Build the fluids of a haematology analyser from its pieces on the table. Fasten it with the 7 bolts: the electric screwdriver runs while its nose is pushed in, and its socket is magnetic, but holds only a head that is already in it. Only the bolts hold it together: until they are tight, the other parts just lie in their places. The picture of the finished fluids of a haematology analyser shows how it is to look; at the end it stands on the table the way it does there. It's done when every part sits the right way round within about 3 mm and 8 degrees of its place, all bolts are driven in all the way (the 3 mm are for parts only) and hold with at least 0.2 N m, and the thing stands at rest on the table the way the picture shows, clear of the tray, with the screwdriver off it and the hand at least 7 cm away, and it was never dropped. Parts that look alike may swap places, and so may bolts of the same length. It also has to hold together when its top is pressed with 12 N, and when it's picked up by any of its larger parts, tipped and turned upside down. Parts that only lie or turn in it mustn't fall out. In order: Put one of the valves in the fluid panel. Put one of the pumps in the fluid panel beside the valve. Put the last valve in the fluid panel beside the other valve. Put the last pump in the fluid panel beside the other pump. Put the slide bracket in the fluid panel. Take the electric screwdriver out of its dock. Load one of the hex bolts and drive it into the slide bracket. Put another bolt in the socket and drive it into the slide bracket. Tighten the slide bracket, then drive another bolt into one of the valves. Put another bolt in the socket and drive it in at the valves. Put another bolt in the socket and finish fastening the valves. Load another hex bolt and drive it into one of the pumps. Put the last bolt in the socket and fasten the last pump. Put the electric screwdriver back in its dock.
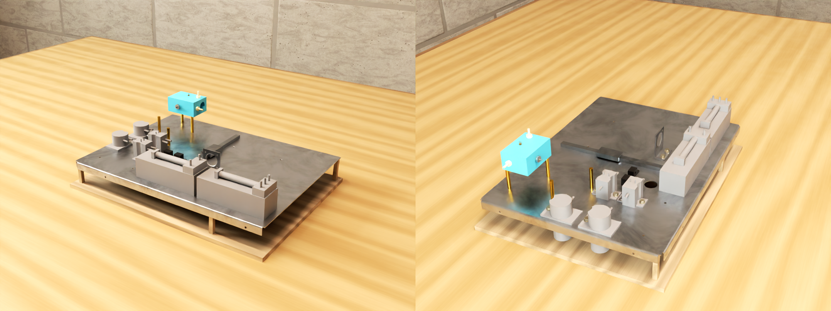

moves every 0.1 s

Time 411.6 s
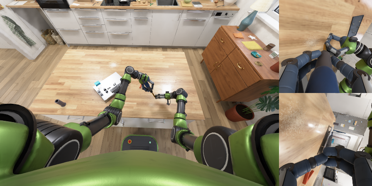C560 R538699353403523503477408468000t500495628i512504629m488503630e563655264 L524675361550581470586450508019t500518645i512482646m488480646e458646293

hold
L500499499
hold
hold
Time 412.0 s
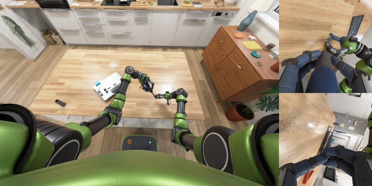C560 R538699353403523503477408468000t500495628i512504629m488503630e563655264 L524675361550581470586450508019t500517645i512482646m488480646e458646293

L499499499
hold
L499500499
hold
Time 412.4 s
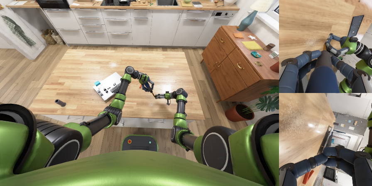C560 R538699353403523503477408468000t500495628i512504629m488503630e563655264 L524675361550581470586450508019t500518645i512482646m488480646e458646293

hold
Ri500497499
L498497499
L497495500
L495492501
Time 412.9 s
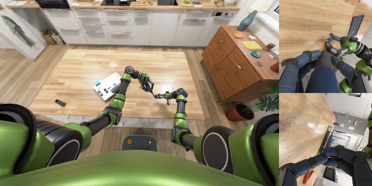C560 R538699353403523503477408468000t500495628i512504630m488503630e563655264 L524675362550581470586450509019t500518645i512482646m488480646e458646293

Rt500503499 L494489501
L493485498501500500500
L492482492
Rt500504498m500497499 L494481483
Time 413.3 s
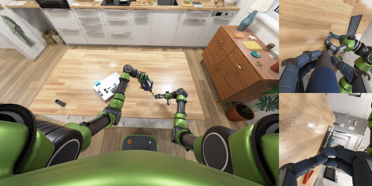C560 R538699353403523503477408468000t500496628i512504630m488503630e563655264 L522670361550581471586450508019t500518645i512482646m488480646e457646293

L496483477501499501500
Rt500503498 L498485475
Rt500503499 L498488478501500500500
L498491486
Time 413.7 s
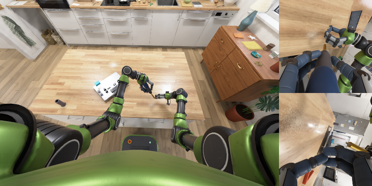C560 R538699353403523503477408468000t500496628i512504630m488503630e563655264 L521666353550582472586450508019t500518645i512482646m488480646e456649287

hold
Rt500502499m500498499 L499498498500500500500
hold
hold
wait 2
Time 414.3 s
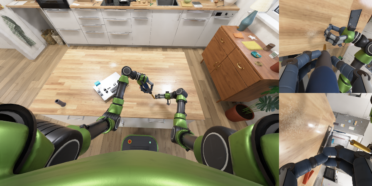C560 R538699353403523503477408468000t500496628i512504630m488503630e563655264 L521665352550582472586450508019t500518645i512482646m488480646e456650285

hold
hold
hold
hold
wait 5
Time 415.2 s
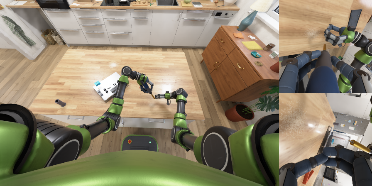C560 R538699353403523503477408468000t500496628i512504630m488503630e563655264 L521665353550582472586450508019t500518645i512482646m488480646e456650285

hold
hold
hold
hold
hold
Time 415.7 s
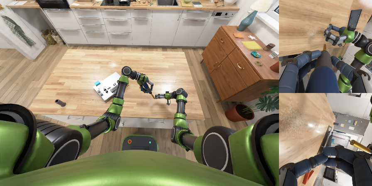C560 R538699353403523503477408468000t500496628i512504630m488503630e563655264 L521665353550582472586450508019t500518645i512482646m488480646e456650285

hold
hold
hold
hold
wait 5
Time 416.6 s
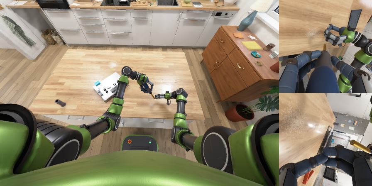C560 R538699353403523503477408468000t500496628i512504630m488503630e563655264 L521665353550582472586450508019t500518645i512482646m488480646e456650285

hold
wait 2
R502499500500500499500i500498500 L497498500
R508500502501499496500t500499500i500501500m500501500 L489498504501498502500
R516501504502499493500t500494500i500506500m500506500 L480497509501497504500
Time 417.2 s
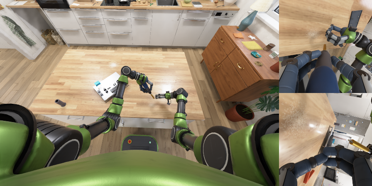C560 R540700354403525503475409468000t500495629i512504630m488504630e563655265 L519665353549583473587451509019t500518645i512482646m488480646e455650286

R524501507503498489500t500492501i500508500m500508500 L470497514502496506500
R533501509504498486500t500493501 L462496518502495508500
R543500513504497482500 L454495521503494510500
R551500514505496479500 L449493524503493510500
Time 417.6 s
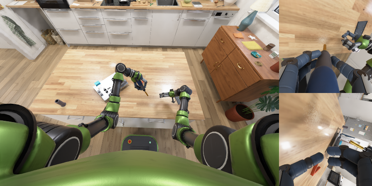C560 R552701357409542502461416463006t500488630i512512630m488511630e565654268 L506664360543588478590459513019t500518645i512482646m488480646e453649288

R557498516506496477500t500499500 L445492526504493511500
R560499516506496476500 L444491527504493511500
R561498517506496475500 L444491527504493512500
R560498517506496474500 L444491527503492512500
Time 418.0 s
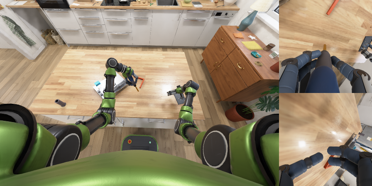C560 R573698361424565501441433455007t500487630i512512630m488512630e570649272 L486659367533593486593470520019t500518645i512482646m488480646e448644290

R560499517506496474500 L444491527503492512500
R560501517506496474500 L444491528503492511500
R560503517507496474500 L444492528504493511500
R558506516507496475500 L445493527504493512500
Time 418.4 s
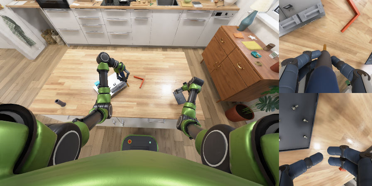C560 R595700367447585504427456448007t500487630i512512630m488512630e573646277 L467657378521597492594482528019t500518645i512483646m488481646e444640296

R552510514506496477500 L445495527504493512500
R543515512505497479500 L446497527504492512500
R531519509504497483500 L449500525503492511500
R519521506503498488500 L454503522503493510500
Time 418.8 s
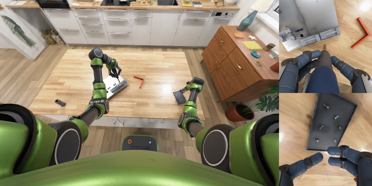C560 R610705371467594507421477443007t500487630i512512630m488512630e576645279 L448657387509600497593493536019t500518645i512483646m488481646e438636302

R509520502502499493500 L462507519503494509500
R503517500502500496500 L470511514503495508500
R500514499 L481514509502497506500
R500513499 L490516504502498504500
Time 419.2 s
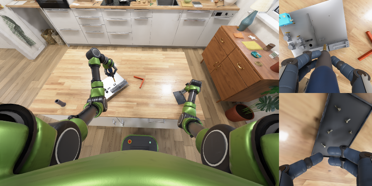C560 R611711372472596508421481442007t500487630i512512630m488512630e575645279 L438662392500600499591500541019t500518645i512483646m488481646e436634304

R499512499 L496517501
R499511499 L499516499
L500510499
hold
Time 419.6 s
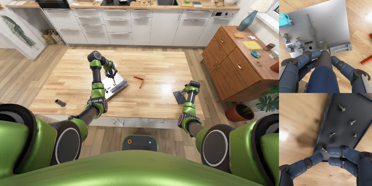C560 R611715372472596508421482442007t500487630i512512630m488512630e575645280 L438667393499600500591501541019t500518645i512483646m488481646e436635303

R500500499
hold
hold
hold
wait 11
